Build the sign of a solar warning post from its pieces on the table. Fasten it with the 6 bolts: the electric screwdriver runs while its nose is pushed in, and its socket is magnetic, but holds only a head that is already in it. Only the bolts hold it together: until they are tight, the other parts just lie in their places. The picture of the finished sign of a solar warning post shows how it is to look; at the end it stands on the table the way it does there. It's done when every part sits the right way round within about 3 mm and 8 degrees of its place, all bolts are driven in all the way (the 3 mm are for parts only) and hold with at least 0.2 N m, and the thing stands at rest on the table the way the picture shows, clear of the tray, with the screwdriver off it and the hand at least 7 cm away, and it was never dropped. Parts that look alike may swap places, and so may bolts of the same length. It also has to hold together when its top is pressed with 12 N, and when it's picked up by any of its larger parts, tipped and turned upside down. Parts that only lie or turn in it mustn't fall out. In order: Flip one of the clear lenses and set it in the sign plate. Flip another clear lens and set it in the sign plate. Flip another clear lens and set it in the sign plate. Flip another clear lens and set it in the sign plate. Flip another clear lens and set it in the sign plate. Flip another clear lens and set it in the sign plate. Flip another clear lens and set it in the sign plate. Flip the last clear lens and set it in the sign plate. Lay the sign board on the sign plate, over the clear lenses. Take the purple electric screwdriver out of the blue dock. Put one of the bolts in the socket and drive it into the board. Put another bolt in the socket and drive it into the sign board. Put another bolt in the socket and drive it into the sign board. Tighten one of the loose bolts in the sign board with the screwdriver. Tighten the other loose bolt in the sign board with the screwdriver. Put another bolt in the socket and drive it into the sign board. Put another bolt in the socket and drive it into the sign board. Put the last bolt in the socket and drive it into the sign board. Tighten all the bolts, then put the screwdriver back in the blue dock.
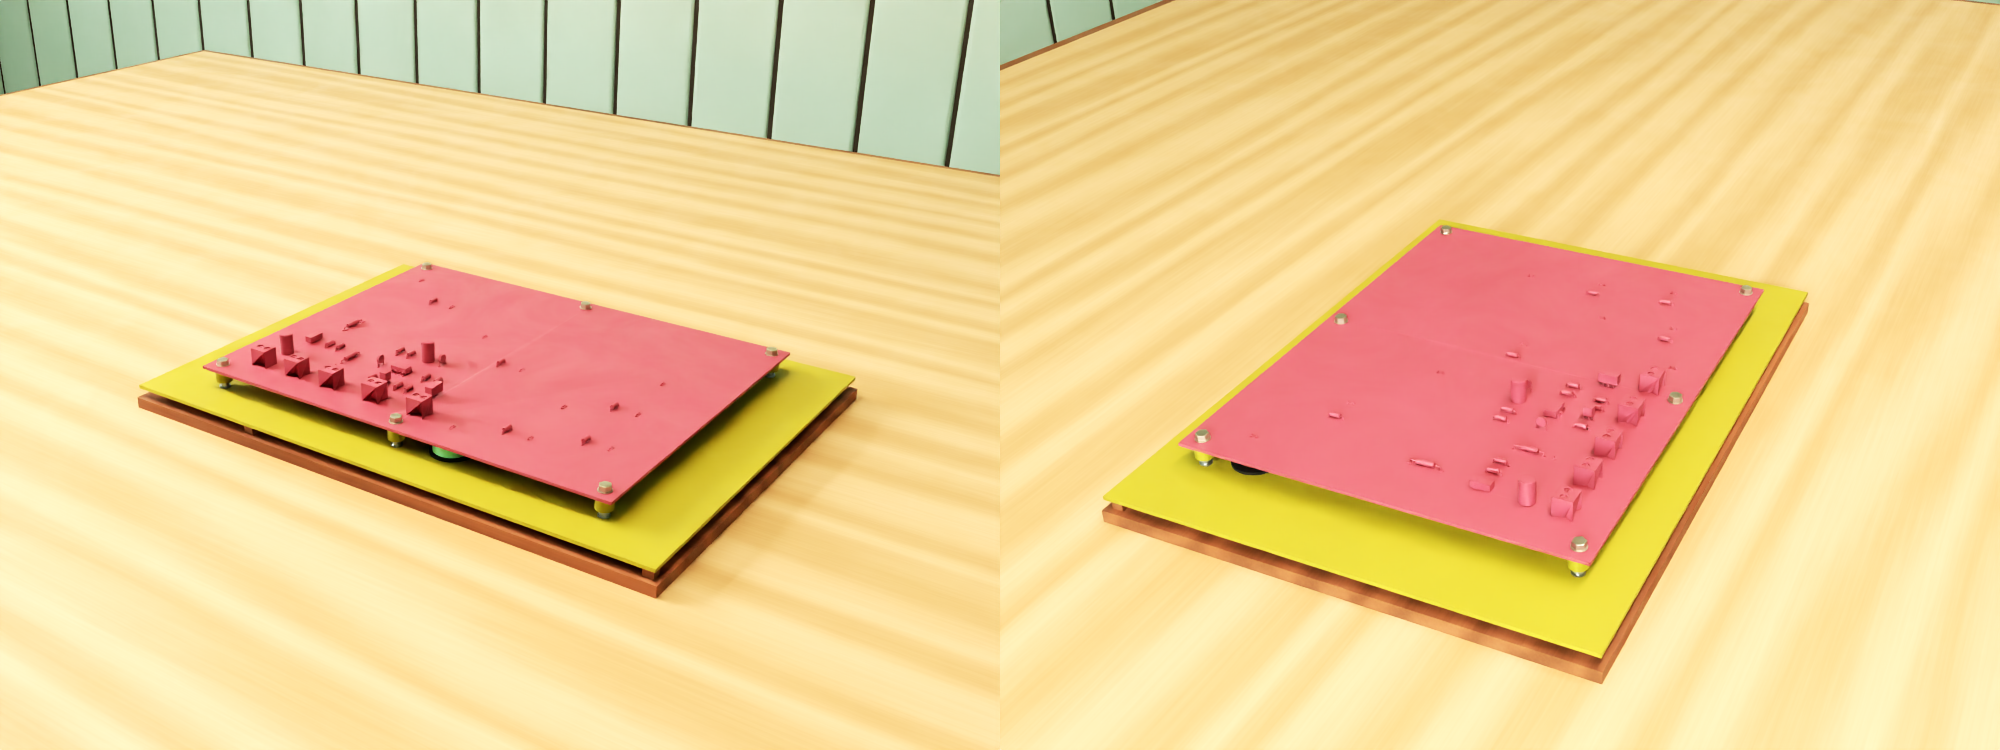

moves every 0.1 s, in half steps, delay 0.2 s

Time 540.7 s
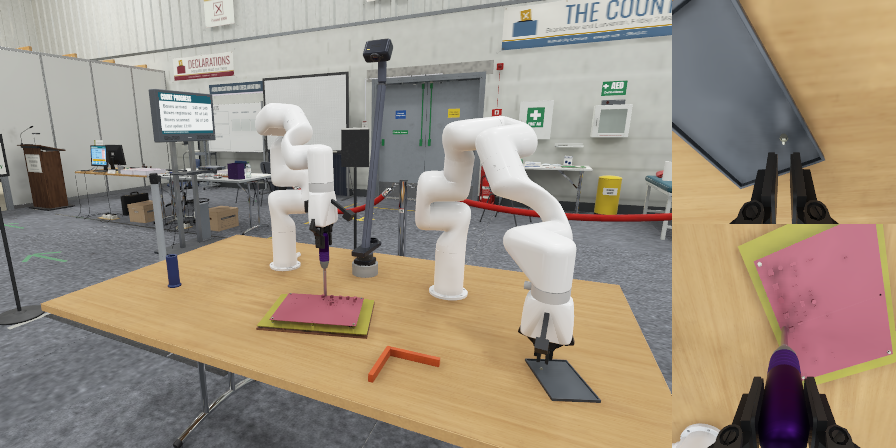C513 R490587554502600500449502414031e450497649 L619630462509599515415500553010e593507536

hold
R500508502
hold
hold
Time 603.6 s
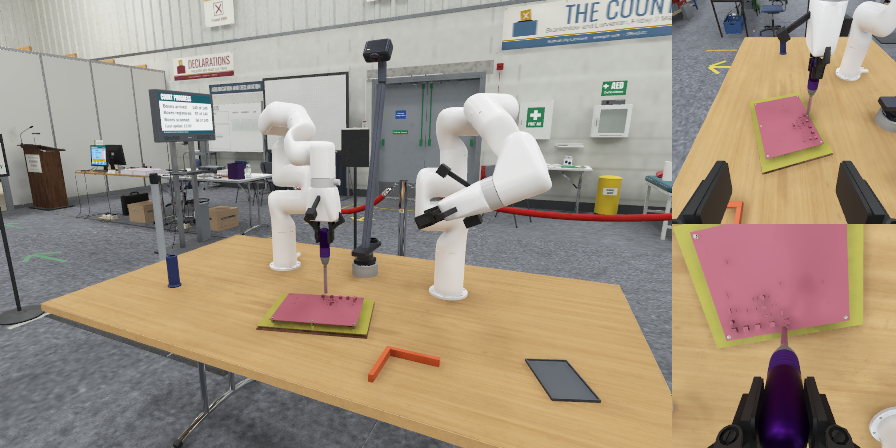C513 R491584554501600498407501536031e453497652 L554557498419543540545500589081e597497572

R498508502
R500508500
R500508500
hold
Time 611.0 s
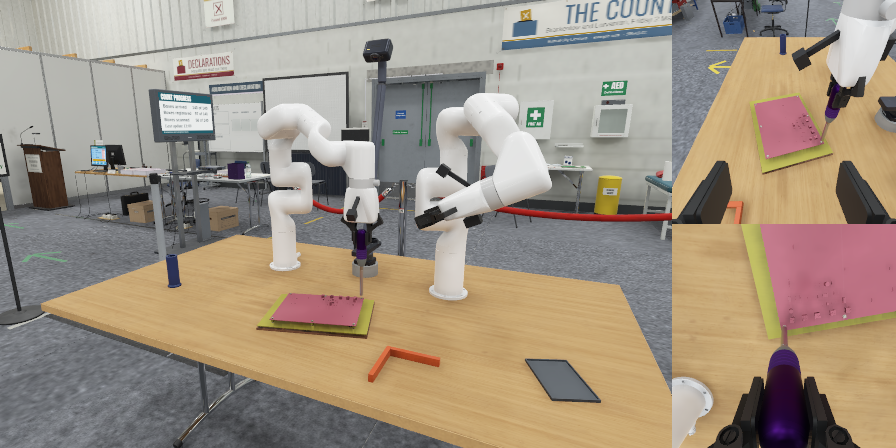C513 R519584549500600498407500536031e455499632 L554557498419543540545500589081e597497572

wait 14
R500502500
R500506500
R500508500
R502504500
R502502498
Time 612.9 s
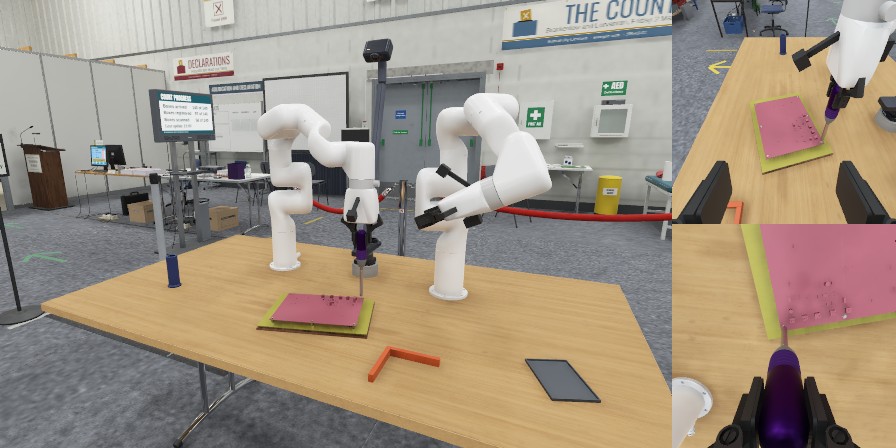C513 R519585549500600499407500536031e455499631 L554557498419543540545500589081e597497572

hold
R502502500
R502500500
hold
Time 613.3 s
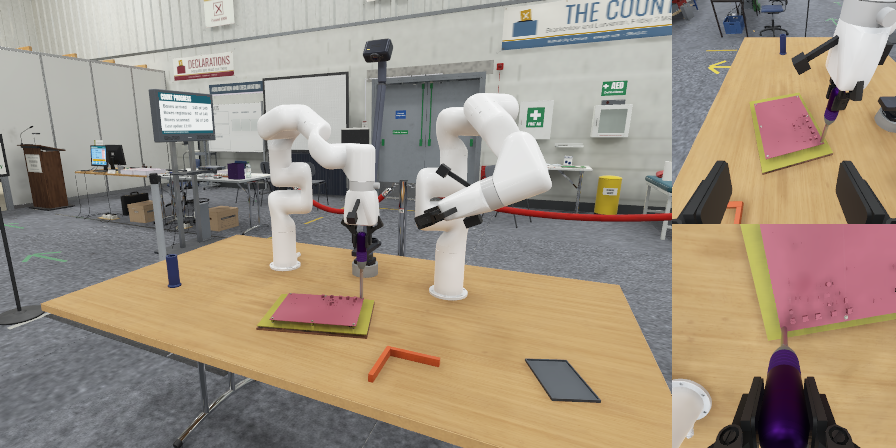C513 R519586549500600498407500536031e455499631 L554557498419543540545500589081e597497572

R502500502
R500500502
R501500504
R498500502
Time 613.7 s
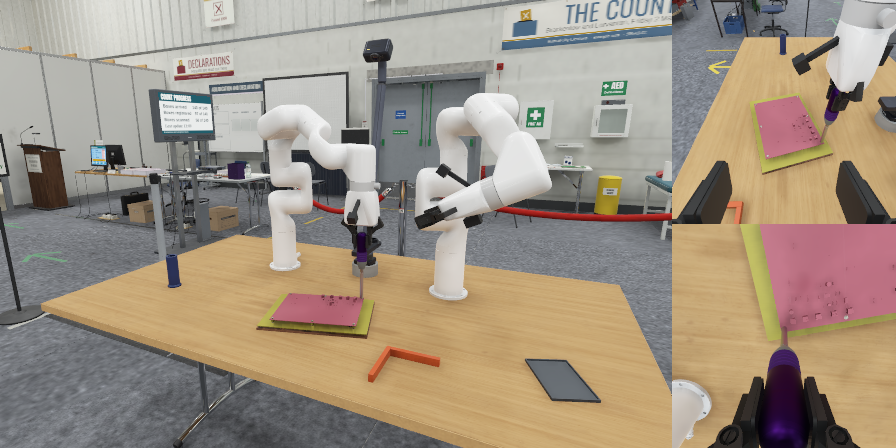C513 R519586549499600498407500536031e455499631 L554557498419543540545500589081e597497572

R496500503
R496502501
R496502499
R497500496
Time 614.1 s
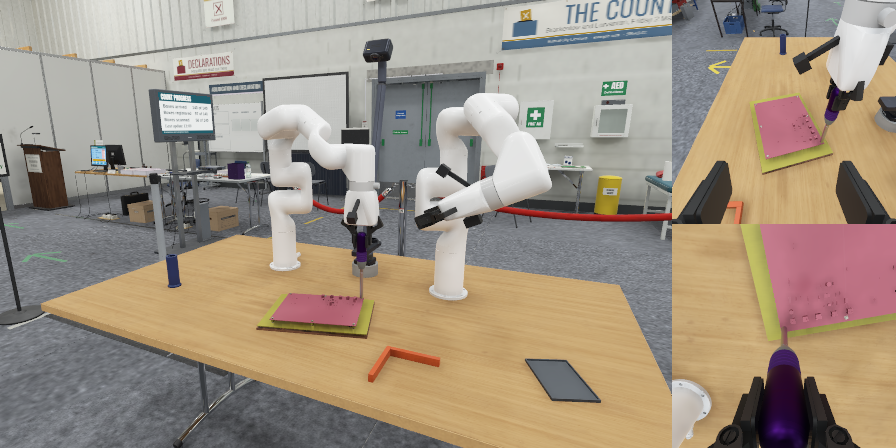C513 R519586549500600498407501536031e455499632 L554557498419543540545500589081e597497572

hold
R502500498
hold
hold
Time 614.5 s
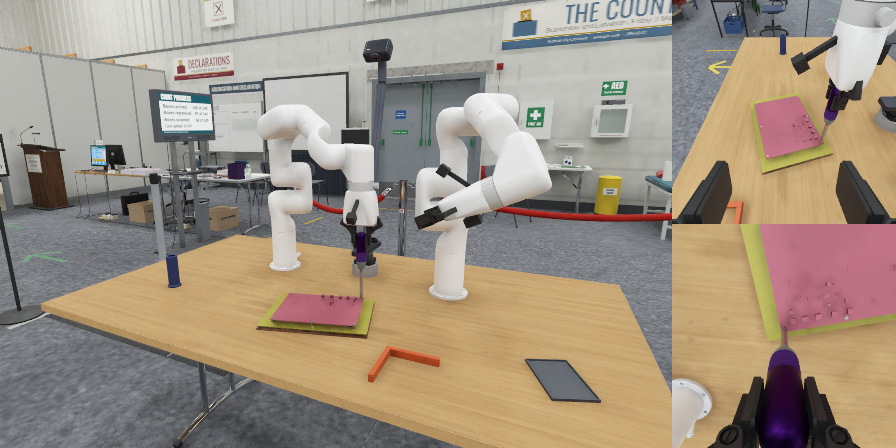C513 R519586548500600499407501536031e455499631 L554557498419543540545500589081e597497572

R500500502
hold
hold
hold
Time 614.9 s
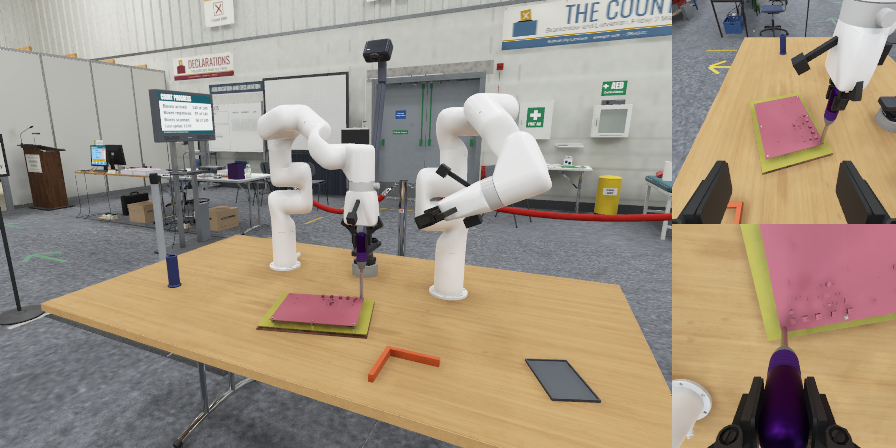C513 R519586549500600498407500536031e455499631 L554557498419543540545500589081e597497572

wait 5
R500502500
R500506500
R500510500
R500514500
hold
R498512502
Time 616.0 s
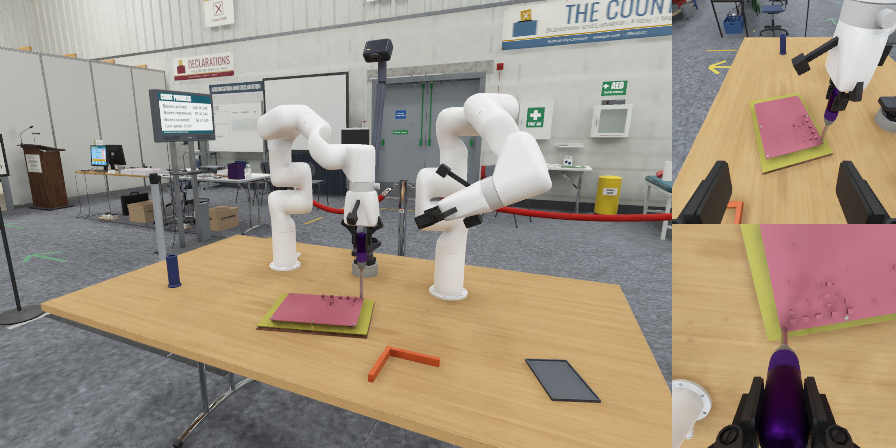C513 R519587549500600498407500536031e455499630 L554557498419543540545500589081e597497572

hold
R498510500
hold
R498510500
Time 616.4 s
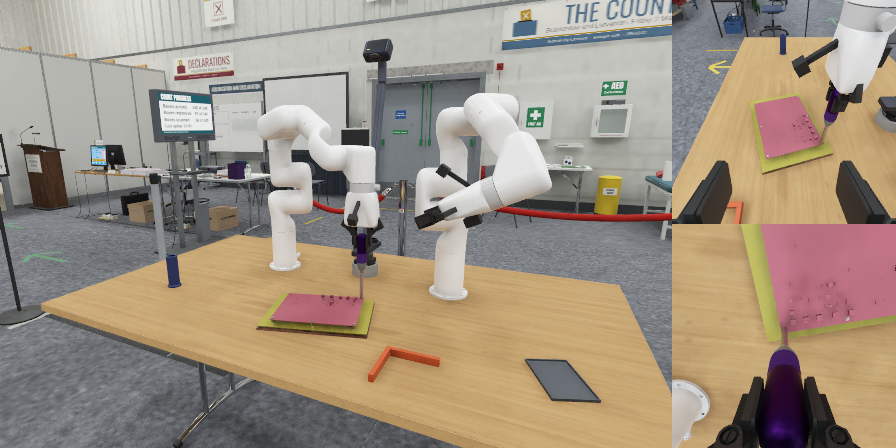C513 R519587549500600498406500535031e455499630 L554557498419543540545500589081e597497572

R498510502
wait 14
R498506502
R498502500
R498498500
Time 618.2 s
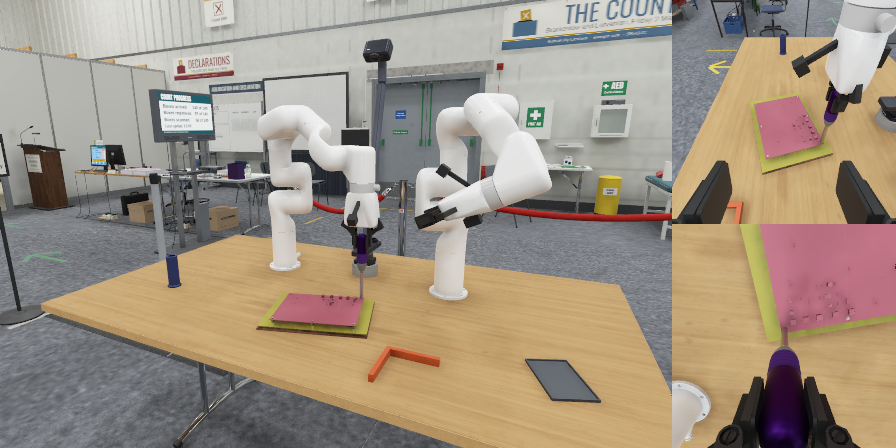C513 R519587549500600498407500536031e455499630 L554557498419543540545500589081e597497572

R498492500
R500484500
R499474496
R500462486
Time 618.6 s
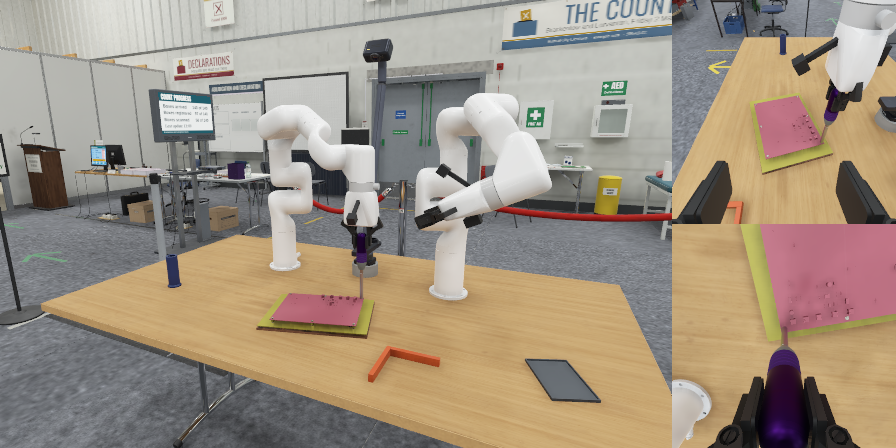C513 R519587549500600498407501536031e455499632 L554557498419543540545500589081e597497572

R496462474
R493462459
R489460439
R487466423
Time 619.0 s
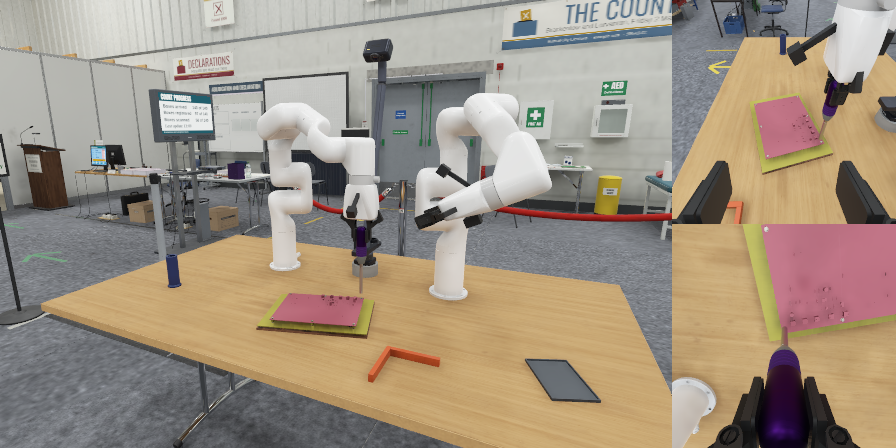C513 R518579544500600498407500536031e455499629 L554557498419543540545500589081e597497572

R483476412
R484486405
R483500403
R482514406
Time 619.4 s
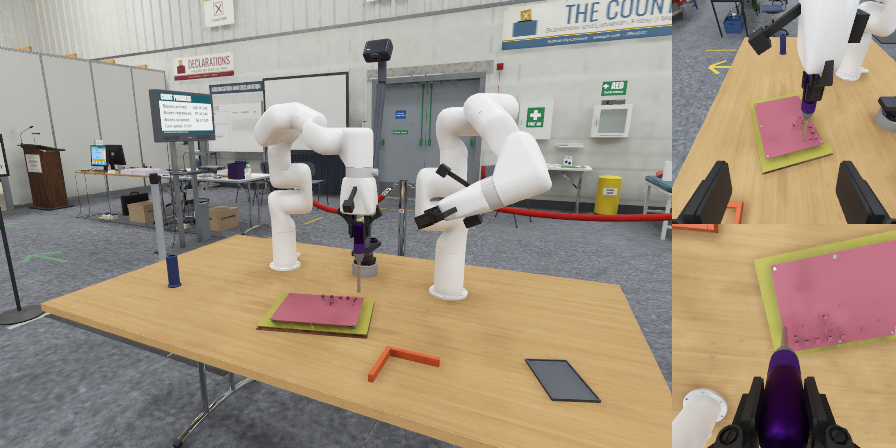C513 R516574527500600499407500536031e455504615 L554557498419543540545500589081e597497572

R486524421
R489530435
R491530451
R496530466
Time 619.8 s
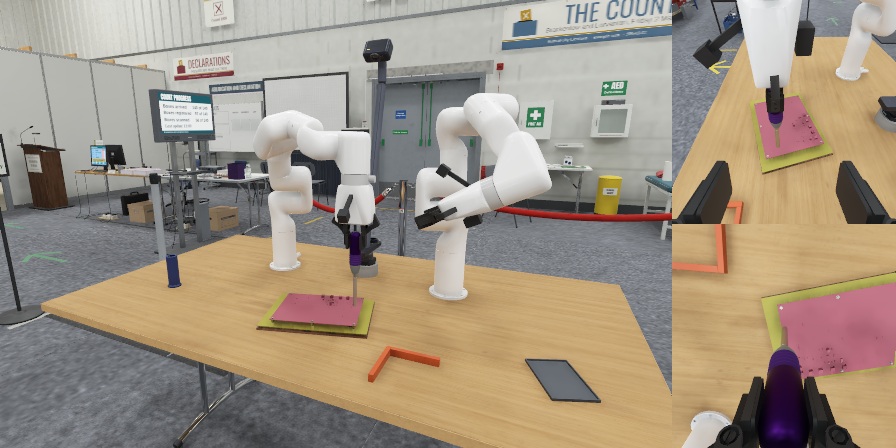C513 R512578510500600499407500536031e456512602 L554557498419543540545500589081e597497572

R499522482
R501516494
R500510500
hold
